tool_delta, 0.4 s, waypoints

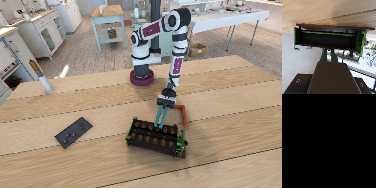R 53 455 317, -38 23 -90, 92 0 -39, 11. Camera 539, -3 66 75, 100 4 0

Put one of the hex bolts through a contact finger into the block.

R497500499500499500515
